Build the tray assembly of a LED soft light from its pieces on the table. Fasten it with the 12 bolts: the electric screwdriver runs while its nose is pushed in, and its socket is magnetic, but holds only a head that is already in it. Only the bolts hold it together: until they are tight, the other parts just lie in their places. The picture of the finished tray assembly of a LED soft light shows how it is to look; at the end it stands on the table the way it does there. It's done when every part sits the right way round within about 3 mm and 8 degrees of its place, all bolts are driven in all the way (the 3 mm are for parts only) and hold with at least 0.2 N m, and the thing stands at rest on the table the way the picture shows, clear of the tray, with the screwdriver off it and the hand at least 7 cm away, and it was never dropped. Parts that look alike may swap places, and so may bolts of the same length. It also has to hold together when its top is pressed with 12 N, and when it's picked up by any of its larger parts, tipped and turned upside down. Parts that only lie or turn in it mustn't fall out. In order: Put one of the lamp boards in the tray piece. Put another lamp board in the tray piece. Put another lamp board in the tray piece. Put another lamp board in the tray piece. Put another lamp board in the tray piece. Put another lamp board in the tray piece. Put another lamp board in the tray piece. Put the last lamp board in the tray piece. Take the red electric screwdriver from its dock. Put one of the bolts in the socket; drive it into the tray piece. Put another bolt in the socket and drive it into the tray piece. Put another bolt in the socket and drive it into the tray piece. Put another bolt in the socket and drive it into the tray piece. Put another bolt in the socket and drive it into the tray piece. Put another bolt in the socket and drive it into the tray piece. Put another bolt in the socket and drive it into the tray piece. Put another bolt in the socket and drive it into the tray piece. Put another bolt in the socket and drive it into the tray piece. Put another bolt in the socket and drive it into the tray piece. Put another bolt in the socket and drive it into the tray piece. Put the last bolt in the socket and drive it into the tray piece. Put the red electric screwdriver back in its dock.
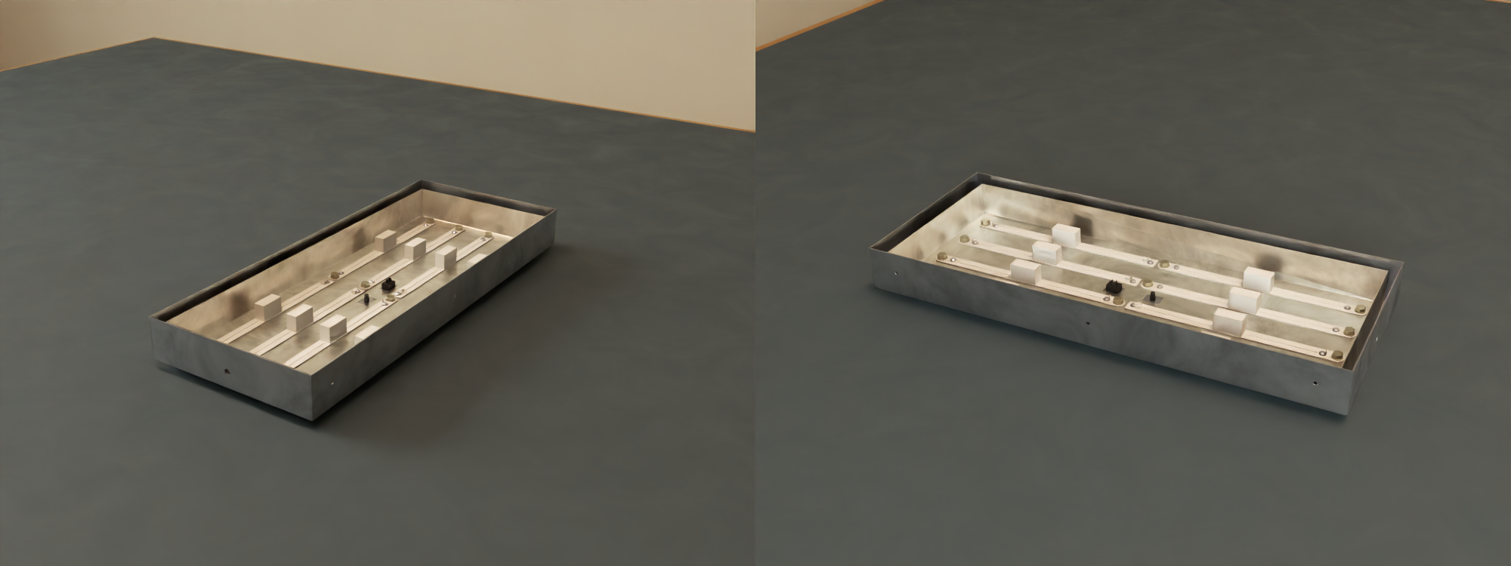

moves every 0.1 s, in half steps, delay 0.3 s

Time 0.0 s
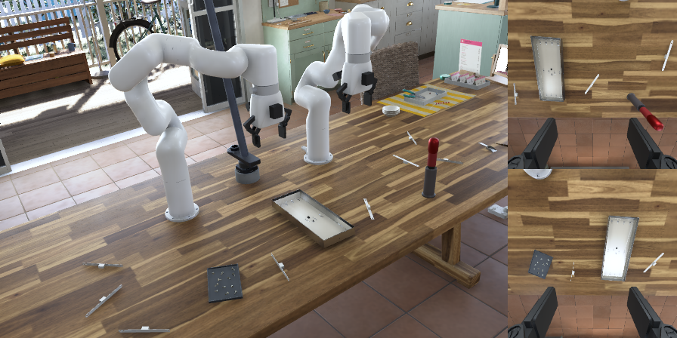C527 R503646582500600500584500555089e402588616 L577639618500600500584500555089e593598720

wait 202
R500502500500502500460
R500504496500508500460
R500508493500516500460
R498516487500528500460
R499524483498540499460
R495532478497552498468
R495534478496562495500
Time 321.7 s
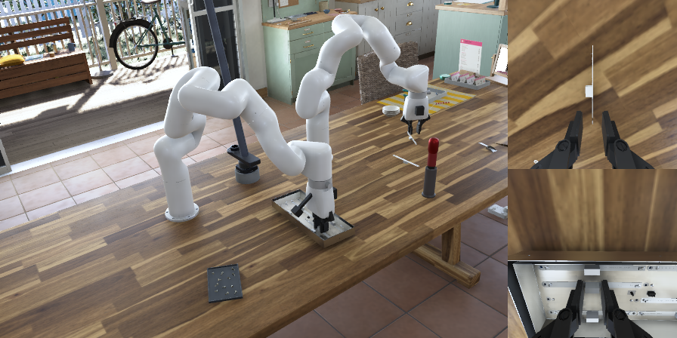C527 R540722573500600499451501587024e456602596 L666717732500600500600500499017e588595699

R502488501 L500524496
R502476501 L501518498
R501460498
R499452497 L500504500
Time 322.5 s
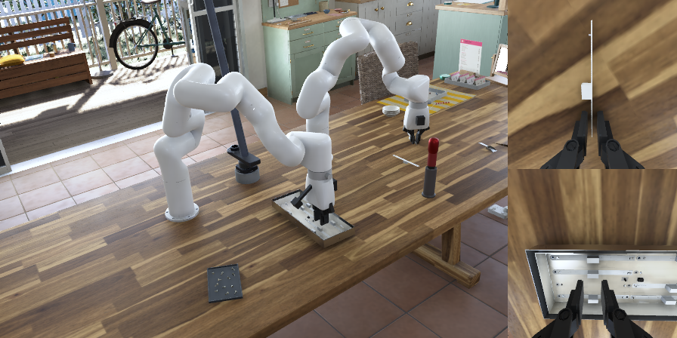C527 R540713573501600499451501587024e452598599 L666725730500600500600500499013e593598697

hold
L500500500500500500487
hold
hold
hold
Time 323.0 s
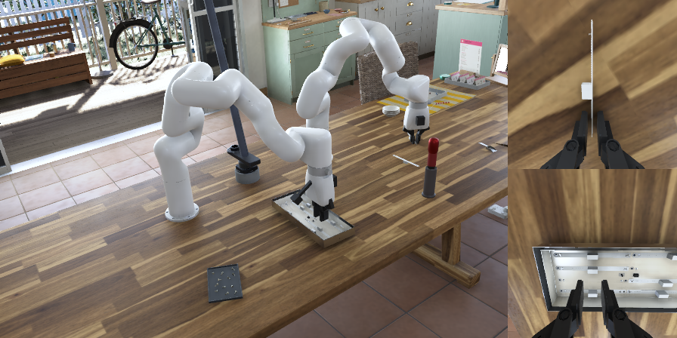C527 R540711573500600499451501587024e451598599 L666725729500600500600500499013e592598697

hold
hold
hold
hold
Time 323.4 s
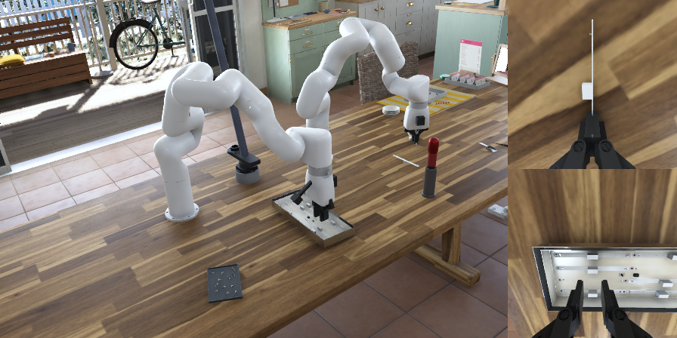C527 R540711573500600499451501587024e451598599 L666725729500600500600500499000e592598697

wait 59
R498498499501500498503 L500498500
R496492502502498497500 L500492500
R494482506503500495500 L501482498
R487466513504502489500 L498470496
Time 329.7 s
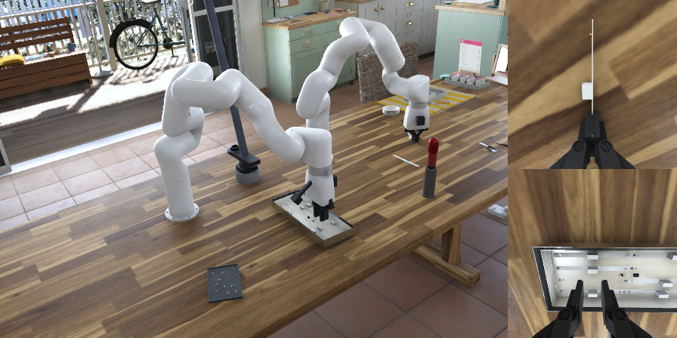C527 R540711573500600499451501587024e451598599 L666725729500600500600500499000e592598697

R478448517508504484500 L491462492
R472430523510504480500 L482458480498498503500
R469420528512504477500 L472458462495496509500
R471420525515500474500 L463462445494496510500
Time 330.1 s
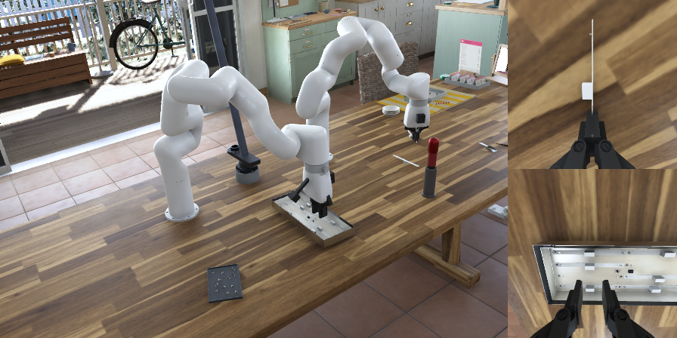C527 R538707575505600501451501587027e447595601 L666721729500600500600500499000e590596697

R472428523519496472500 L452470432493494515500
R479428520525490466500 L445476420491494518500
R484438519525488466500 L442480421490494520500
R486446512521490468500 L443482417489494519500
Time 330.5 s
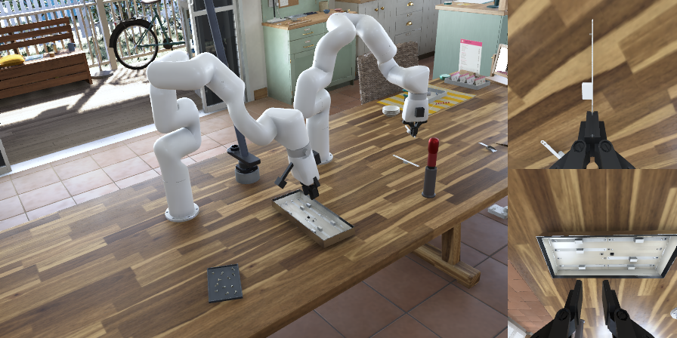C527 R531689581525596511453502588027e427587616 L659711719494600496600506502000e576590703

R491456515517490475500 L446482416490494520500
R492472509511494486500 L445484418490496520500
R496480507505498491500 L444482415490496520500
R498492503 L444484415489494522500
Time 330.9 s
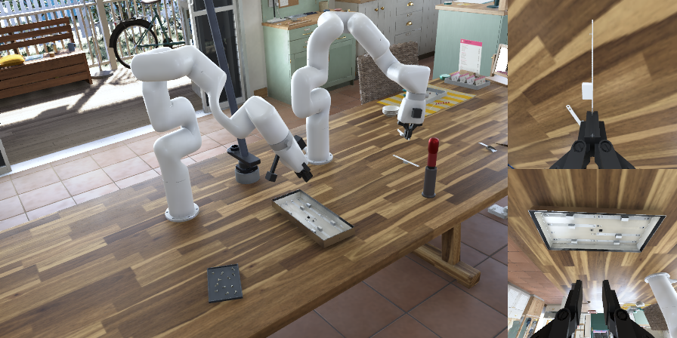C527 R528676584545585528447501585027e418587623 L647707702482598489598519506000e569588708

R499498502503498499500 L442484414489494522500
L441486416490496520500
R498500499500500500500 L441486416490496520500
R500500500 L443484419491494518500
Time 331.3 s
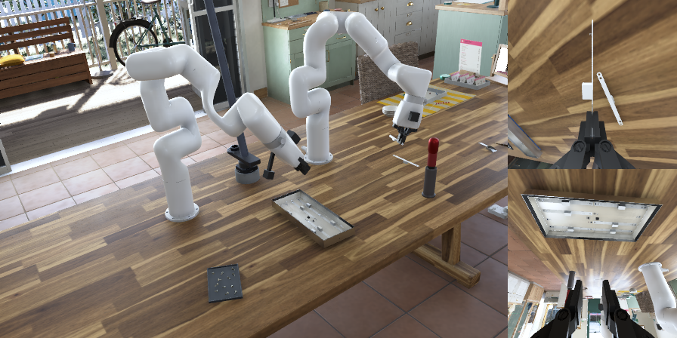C527 R527673586549581532445500584027e417587624 L635704684468593482594534508000e566587710

L442480418491492518500
L438482416492492516500
L439484419494492517500
L435484421495492516500
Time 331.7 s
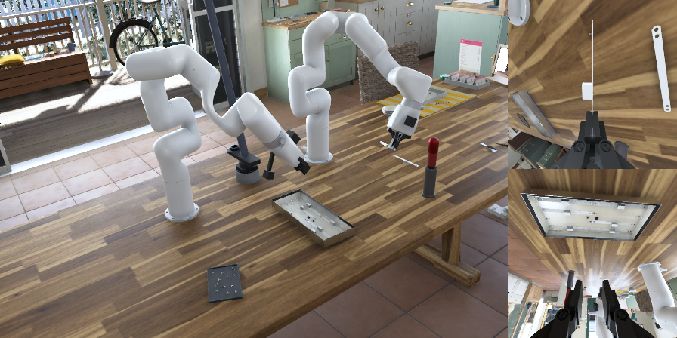C527 R527672586549581532445500583027e417587624 L622700666456586475588547509000e564587710

L432484419495492516500
L434486423496492514500
L432488422498492515500
L427488419499490513500
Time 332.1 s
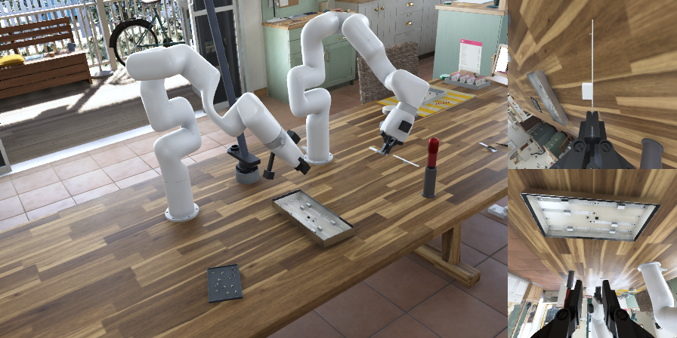C527 R527673586549581532445500583027e417587624 L608696648448580469581558512000e563587710

L427486423500490512500
L423484423500490512500
L423482426500490512500
L422484428500490512500
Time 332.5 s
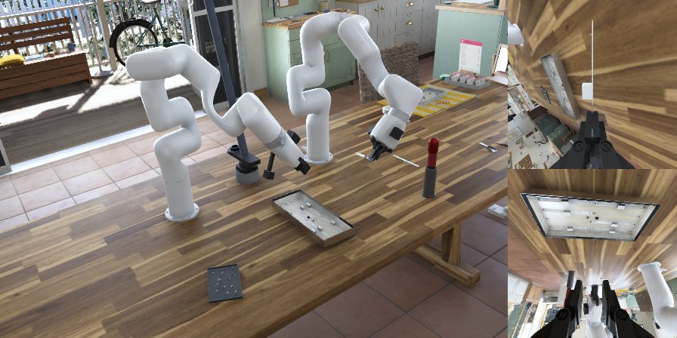C527 R527673586549581532445500583027e417587624 L595694633442574466574565516000e562587709

L421484429500490512500
L422484428500490512500
L423482426500490512500
L425484427501490514500
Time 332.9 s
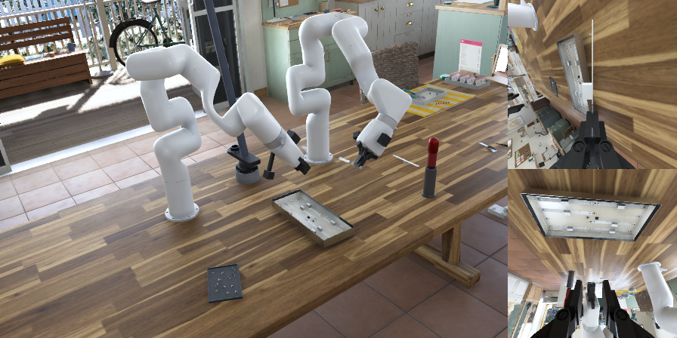C527 R527673586549581532445500583027e417587624 L578690617438569462567571522000e560587708

L425484427501490514500
L429484427499492513500
L437484430499492513500
L446488439500494512500
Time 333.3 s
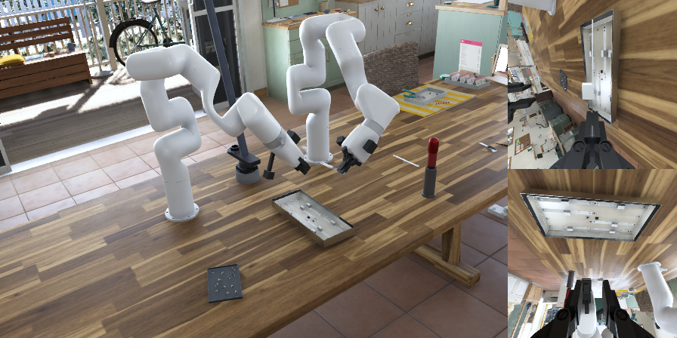C527 R527673586549581532445500583027e417587624 L558687599434563459556578528000e559587701

L461490453498494508500
L473494467497496505500
L486496480498498503500
hold
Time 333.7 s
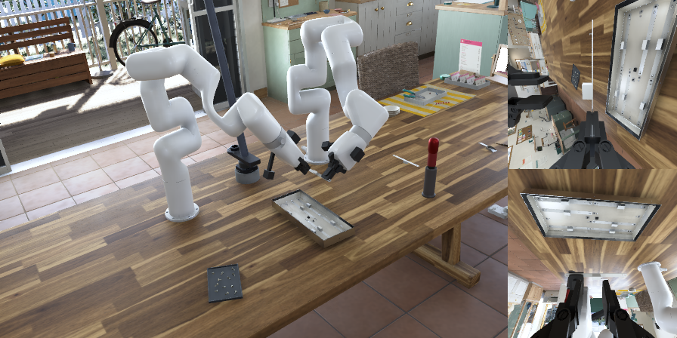C527 R527673586549581532445500583027e417587624 L545683586431557456548582530000e559588694

hold
hold
hold
hold
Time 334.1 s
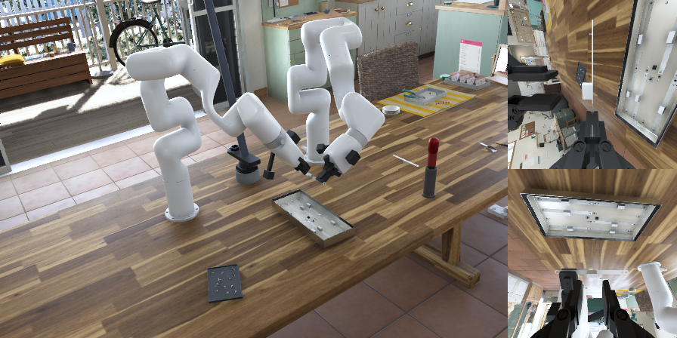C527 R527673586549581532445500583027e417587624 L542683582430554454546584530000e559589692

hold
L500500500
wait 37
R503504502
R507512504499502502500
R511522509
R514530511499502502500
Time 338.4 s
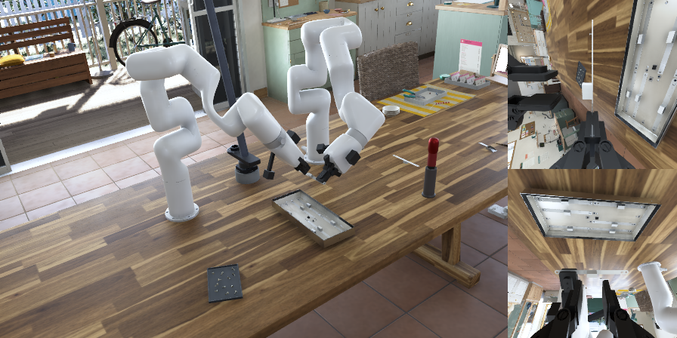C527 R527673586549581532445500583027e417587624 L543683582430555454546584530000e559589692

R514532511
R515528509
R513518505
R508512507
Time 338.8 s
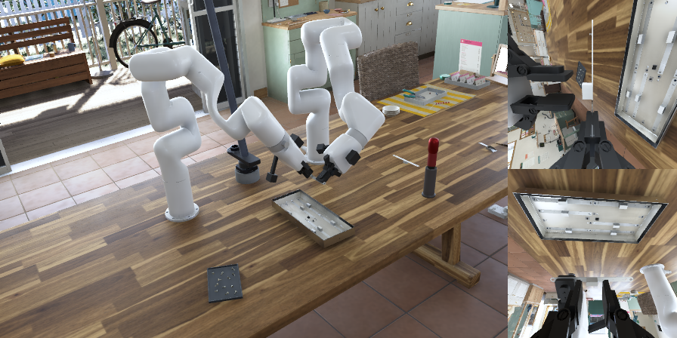C527 R530679588548582531446500584027e420587622 L542683582430555454546584530000e559589692

hold
R500502500
hold
R500500500499500502482
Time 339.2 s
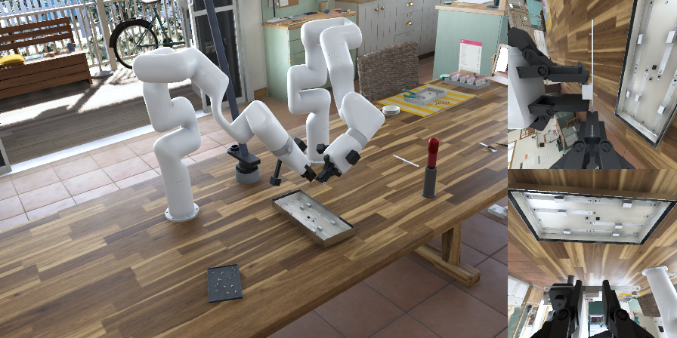C527 R532682589549582531446500584027e422587620 L543683582430555454546584530000e559589692

R500500500
R500498500500500500500
hold
R500500500
hold
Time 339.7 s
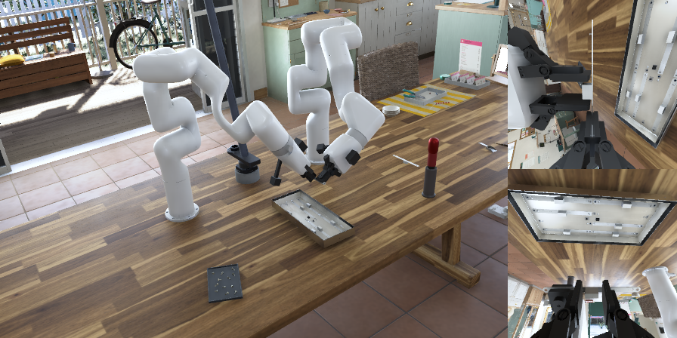C527 R532681589548582531446500584024e422587620 L543683582430555454546584530000e559589692

hold
hold
hold
hold
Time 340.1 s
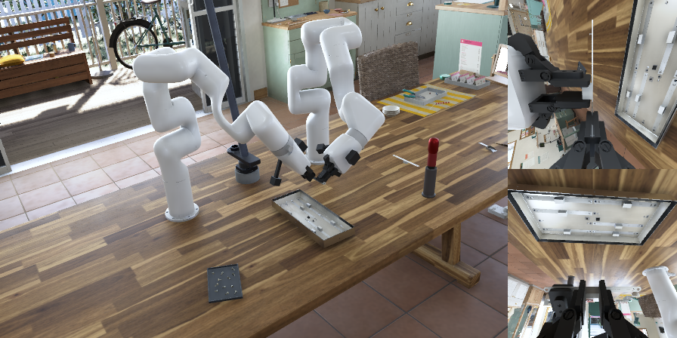C527 R532681589548582531446500584017e422587620 L542683582430554454546584530000e559589692

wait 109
L500500500500500500514
L500500500500500500510
hold
hold
hold
hold
L502498501
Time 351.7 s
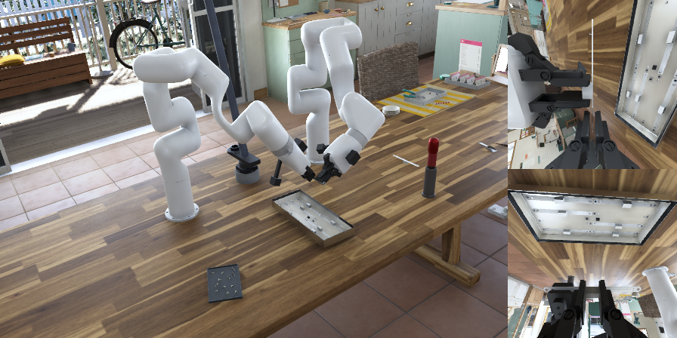C527 R532682589548582531446500584017e422587620 L543683582430554454546584530012e559589692

L505496503
R500498500 L514492508
R498496499 L525490517501500498500
R497494498498500503500 L537488527502500497500
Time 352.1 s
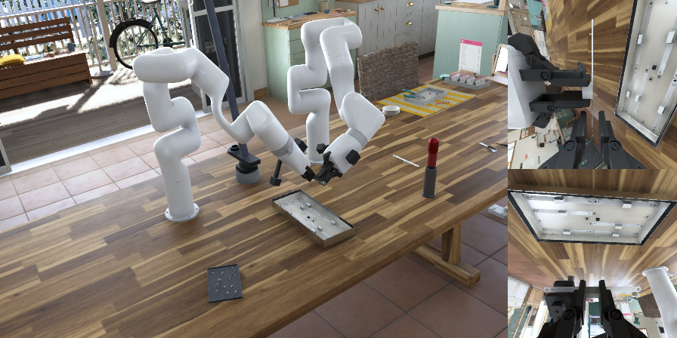C527 R532681589548582531446500584017e422587620 L543682582430554454546584530016e559589692

R496500495495500509500 L548488541504500493500
R497512498491500515500 L557494553504500489518
R497530501485500526500 L565506567505502484500
R502544504477500535500 L570516574505502480500
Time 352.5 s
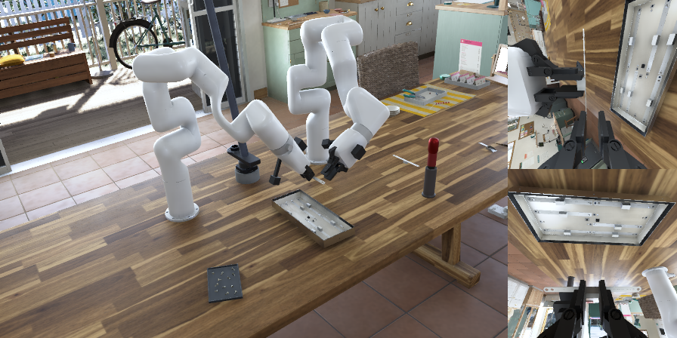C527 R531681588547583530446500584017e422587621 L549680587431556454547583531016e559588696

R507562504473500542500 L570522574504502477500
R510570506473500542500 L571522576504502474500e498500555
R510562506476500537500 L572524578504502474500
R510542506481500528500 L569520576504502474500
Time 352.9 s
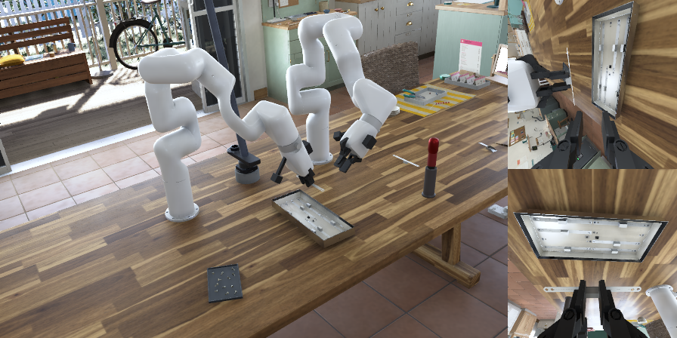C527 R531688588528594518446500584017e426587618 L563682601439566456558575533031e558587707

R503528502486500520500 L569522579506502475500
R502518501490500513500 L575522580508502475500
R502508501 L576524579510502476500
L577526574511502478500
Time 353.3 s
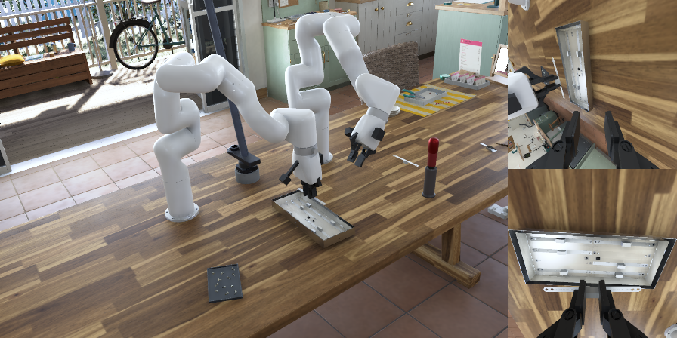C527 R533700589504600503446500584017e438590609 L578687618452577459571562533034e557587719

L577526574514500480500
R500500500 L575524573516500481500
L578522575518498483500
L581524574520496482500
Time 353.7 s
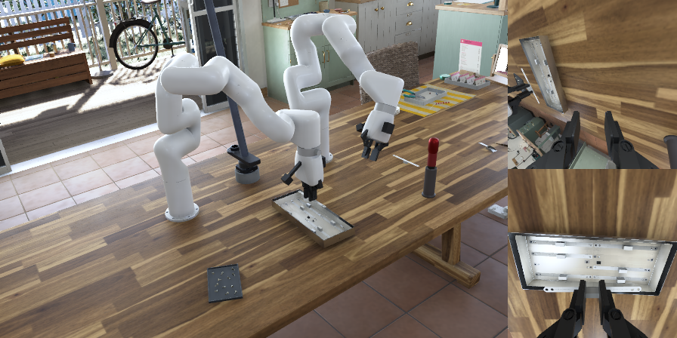C527 R533702589500600499446500584017e441592608 L595692635465586464580548536034e553588725

L582522573522496483500
L580522569521498485500
L583522568521496485500
L585524572522496483500
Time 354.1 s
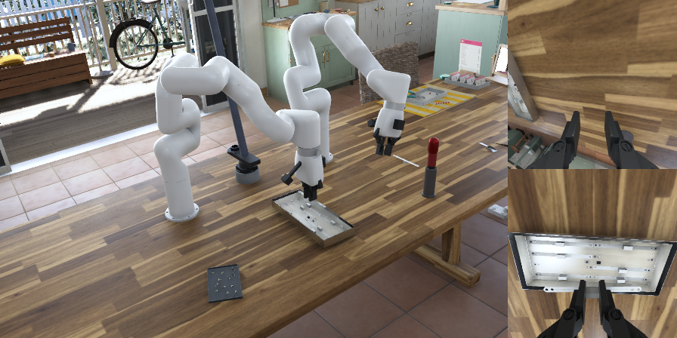C527 R533702589500600499446500584017e441592608 L614697653478595477585530544034e552588722

L583520571520496482500
L578520568518496483500
L567524559515498486500
L549530546512500488500
